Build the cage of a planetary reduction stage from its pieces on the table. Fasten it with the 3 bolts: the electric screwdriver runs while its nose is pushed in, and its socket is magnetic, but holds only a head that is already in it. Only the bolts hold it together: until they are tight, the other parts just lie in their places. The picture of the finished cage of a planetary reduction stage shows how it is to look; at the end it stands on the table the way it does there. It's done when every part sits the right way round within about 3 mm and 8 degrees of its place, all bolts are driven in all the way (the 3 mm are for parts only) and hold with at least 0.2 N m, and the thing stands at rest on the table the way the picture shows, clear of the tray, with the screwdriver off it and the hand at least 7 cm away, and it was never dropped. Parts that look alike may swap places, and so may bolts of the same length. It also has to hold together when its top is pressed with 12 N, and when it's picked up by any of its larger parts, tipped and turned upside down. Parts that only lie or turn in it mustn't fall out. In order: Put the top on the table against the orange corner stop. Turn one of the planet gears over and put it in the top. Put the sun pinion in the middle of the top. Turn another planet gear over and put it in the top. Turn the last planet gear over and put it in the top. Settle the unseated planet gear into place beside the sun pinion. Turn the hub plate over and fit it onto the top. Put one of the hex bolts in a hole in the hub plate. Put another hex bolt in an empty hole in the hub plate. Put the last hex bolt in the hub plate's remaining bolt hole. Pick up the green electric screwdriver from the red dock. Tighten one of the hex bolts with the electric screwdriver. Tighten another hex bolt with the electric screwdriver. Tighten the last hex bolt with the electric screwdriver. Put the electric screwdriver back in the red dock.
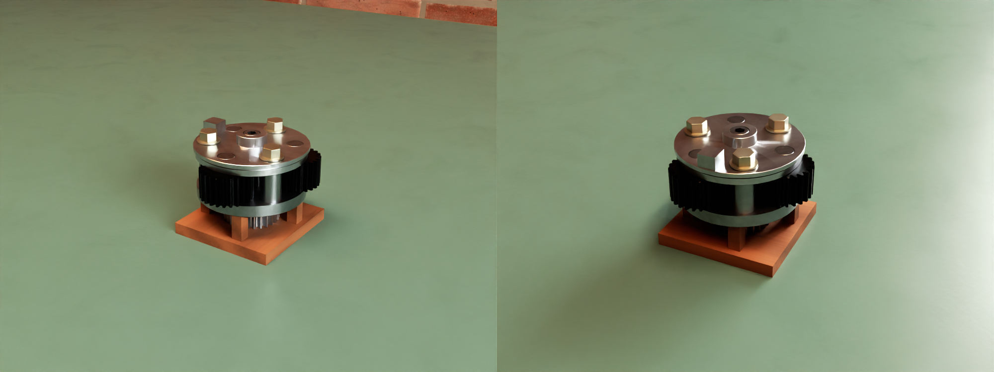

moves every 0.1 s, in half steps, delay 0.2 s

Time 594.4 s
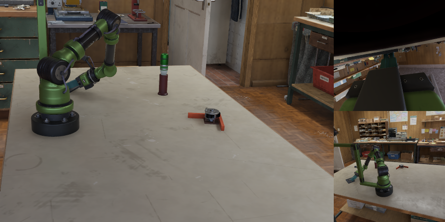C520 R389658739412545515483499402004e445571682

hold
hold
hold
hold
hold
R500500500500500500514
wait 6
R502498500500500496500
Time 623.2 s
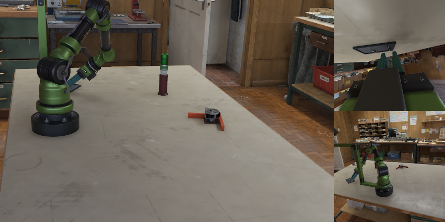C520 R394653738424564510487500401019e435560679

R488506499503502524500
R490506500503500518500
R494508500501500512500
R492508500
R492512502
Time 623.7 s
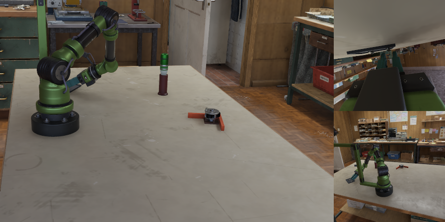C520 R391655737413547512487500401019e444568681

R494510502
R496506500
hold
hold
R500500500500500500481
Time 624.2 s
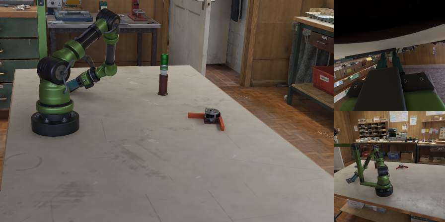C520 R389657738412545512486499401019e444571682

hold
hold
hold
hold
hold
hold
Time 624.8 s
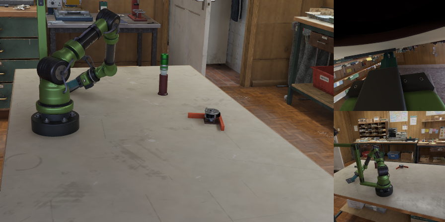C520 R389657738411545512486499401000e444571682

hold
R500500500
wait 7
R500500500500500500519
hold
hold
hold
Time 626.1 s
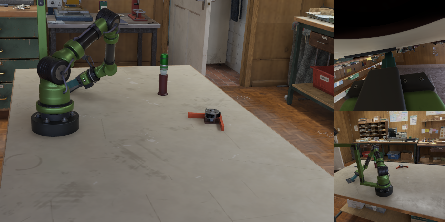C520 R389657738412545512486499401006e444571682

hold
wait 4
R502498500500500496500
R506494500498500490500
R512490499497500482500
R516488499497500478500
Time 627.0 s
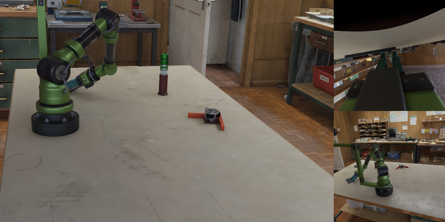C520 R389657738413547512486500401019e444570682

R516488499497500476500
R512488499497500476500
R512490499499500482500
R508494498499500488500
R504498498
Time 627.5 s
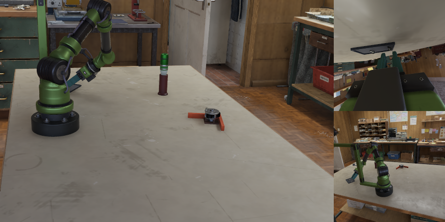C520 R393653737424565510486500401019e435559679

hold
hold
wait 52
R498500500500500502500
R496502500502502508500
R494506498503504514500
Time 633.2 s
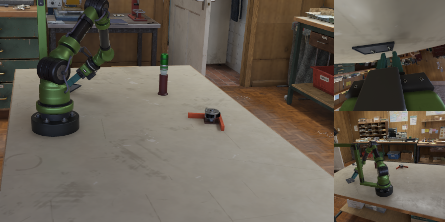C520 R394653737426567510486500401019e434558678

R492508498503504522500
R490506498505506526500
R490506500505508526500
R490506498503506520500
R492508500501502512500
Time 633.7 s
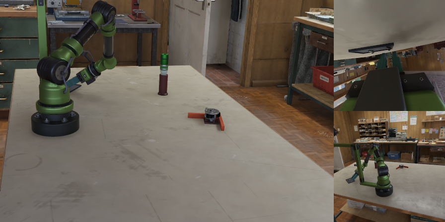C520 R392654737416552515482500402019e441563679

R492510500
R492512502500500502500
R492510502
hold
R500502500
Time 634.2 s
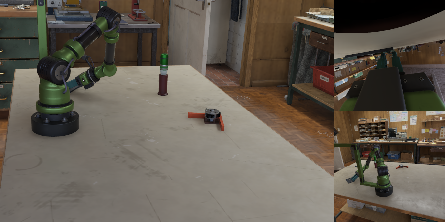C520 R389657737412545517480500402019e445569680

hold
R500502500500502500481
hold
R500500500500500500500
hold
hold
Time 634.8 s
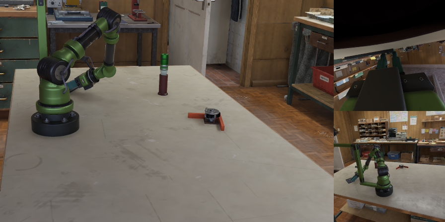C520 R389657737413545518480499402019e445569680

hold
hold
R500500500
hold
hold
hold
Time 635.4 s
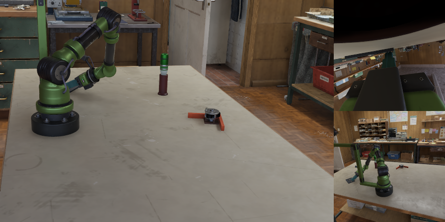C520 R389657737412545518480500402000e445569680

hold
hold
hold
hold
R500500500500500500519
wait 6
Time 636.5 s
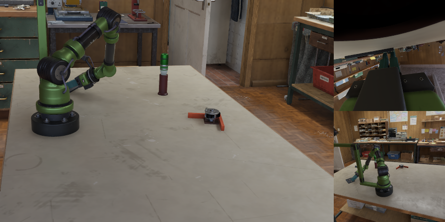C520 R389657737413545518480499402019e445569680

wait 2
R502498500500500498500
R504496498498500494500
R508494496497500486500
R514490497497500478500
R516486497495500476500
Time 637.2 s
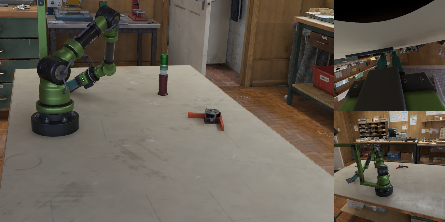C520 R390656737414548517480499402019e445568680

R516486497495500476500
R512488499495500480500
R508492498497500486500
R504496498498500492500
hold
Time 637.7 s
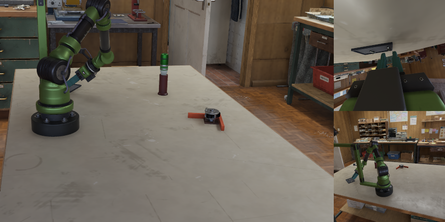C520 R393653736426565515480500402019e436557677

hold
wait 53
R498500500502500502500
R496502500502500506500
R494504502501502512500
R490506502503502520500
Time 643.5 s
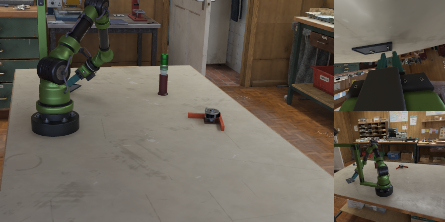C520 R393653736426566515480500402019e434556676

R486506501507502526500
R486506501507504526500
R488506501505504522500
R492508500503502514500
R494508502
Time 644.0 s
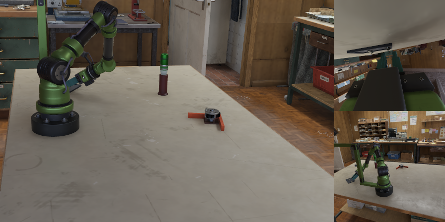C520 R390655736415548520477500403019e444565678

R492510500500500502500
R492512500
R494508500
R498504500
hold
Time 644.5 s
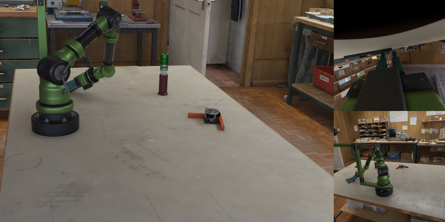C520 R389657736413545521477500403019e446568679

hold
R500500500500500500481
hold
hold
hold
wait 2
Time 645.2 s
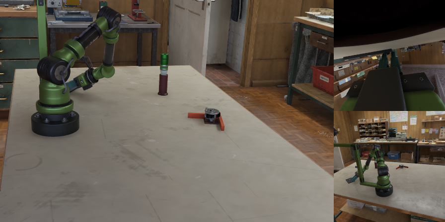C520 R388657736413545521477500403005e446568679

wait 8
R500500500500500500516
hold
hold
hold
hold
hold
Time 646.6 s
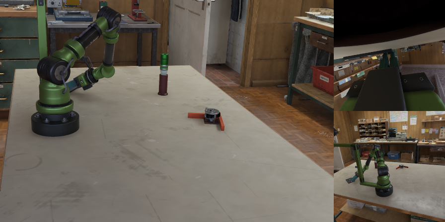C520 R388657736413545521477500403015e446568679

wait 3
R502498500498500496500
R506496500498500492500
R510492498497500486500
R514488497495500480500
R516486495495500476500
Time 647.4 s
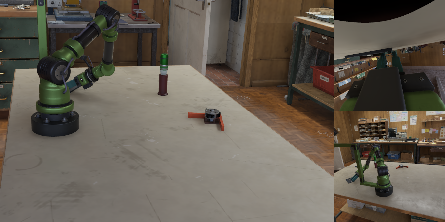C520 R389657736415549520477500403019e444567679

R516486497495500476500
R512488499495500480500
R508492498497500486500
hold
hold
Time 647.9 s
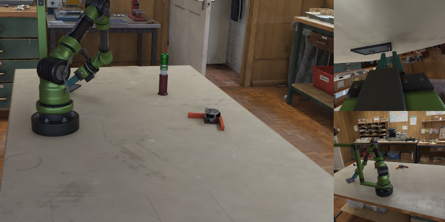C520 R393653735426565518476500403019e435556676

R500500500
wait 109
R500496502500498496500
R498490506500496492500
R493492512501494482500
R489498516501492472500
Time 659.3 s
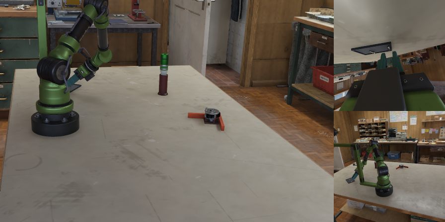C520 R393653735428567517477500403019e434555675

R487502523502488464500
R487502529502486458500
R485504531498486454500e437494513
R485504531496486452500e445502516
R485506529496486452500e461512520
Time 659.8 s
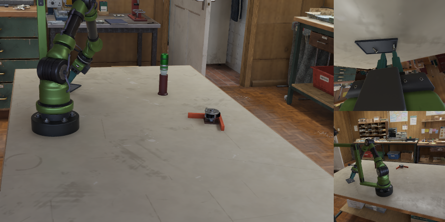C520 R390652740447584512487506401019e421551677

R485504527494486454500e479522527
R487502527494486458500e493532532
R489500528496488464500e498536534
R493500522497492474500e499532528
R497500514497494482500e499524520
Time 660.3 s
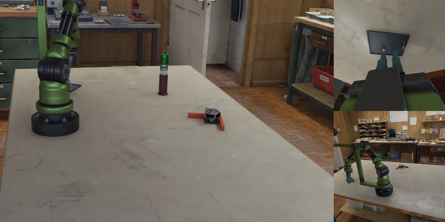C520 R386653749488599502505502400019e412557685

R500500506
hold
hold
hold
hold
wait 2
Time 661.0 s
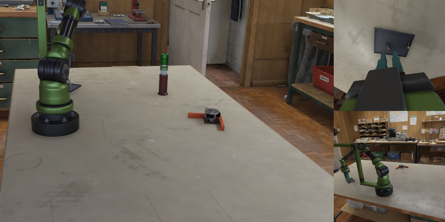C520 R385653751499600499508499400019e412560688

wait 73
R500508502
R502520502e514516511
R502528500500498498500e519522513
R502528500
R500522502500498500500
R502510502
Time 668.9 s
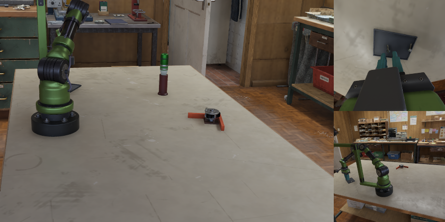C520 R385658751500600499509499400019e414563689

hold
hold
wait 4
Re508504500
R500502500
R500504500e512506503
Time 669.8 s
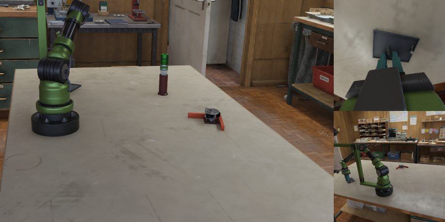C520 R385660751500600499510499400019e414564690

hold
R500502500e512506503
R500504500
Re510508502
R500502500
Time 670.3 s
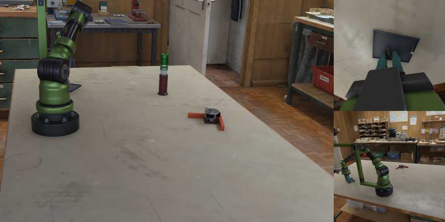C520 R385660751500600499510499400019e417566691

R500504500e512508503
hold
R500500500
hold
hold
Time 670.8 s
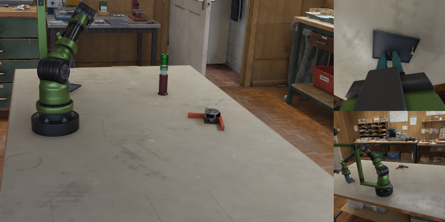C520 R385661751500600499510499400019e419568691

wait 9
R498498500
hold
R500500500
hold
hold
hold
hold
R500500500500500500481
hold
hold
hold
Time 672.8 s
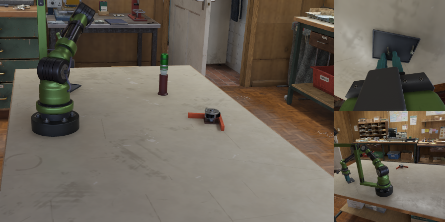C520 R385660751500600499510499400019e419568692

hold
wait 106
R500496500
R500486500e506496496
R504472500502502500500
R516460503504506502500
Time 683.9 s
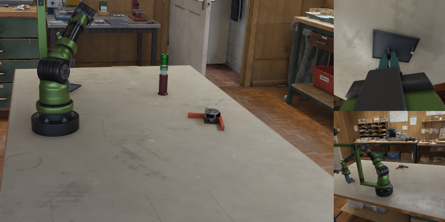C520 R385659751500600499510499400011e420567691

R534454504506512506500
R562462505508518508500e550476466
R582474502510524510500
R596486500513528515500
R600494497513528517500
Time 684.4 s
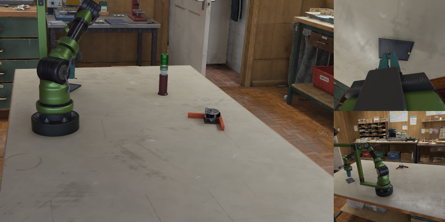C520 R395650752495600505499505400011e426562686

R600496493513530517500
R601496489513530519500
R601496483513528519500e571502437
R601496477513528521500
R597496472511528523500
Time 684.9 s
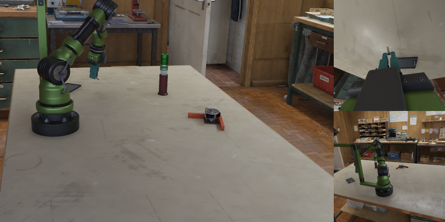C520 R425648750482596522468515407011e447558668

R596496466509528522500
R596496462507528522500
R596496458507528524500
R594496456507528522500e552530424
R594496454509528520500
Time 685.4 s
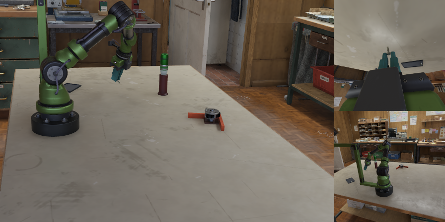C520 R448647742471589535444514419011e460561653

R594494452509530520500
R596492452511530519500
R594492450511530515500
R594494450513530513500
R594496450516530511500
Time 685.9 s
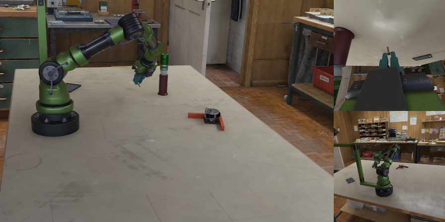C520 R474645729467579552422508438011e471568633

R594496450516530507500
R594494450516528503500e507532434
R592494450518528501500
R593494446520528499500
R591492442520526497500
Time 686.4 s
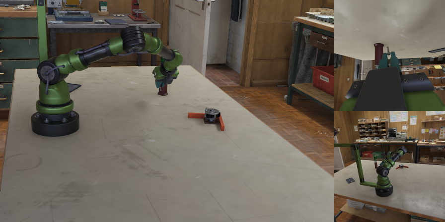C520 R499643715479568570408510463011e474575614

R587494436522526495500
R583496432524526493500
R579494430524524495500e487560431
R577492427522524495500
R576492423522524497500
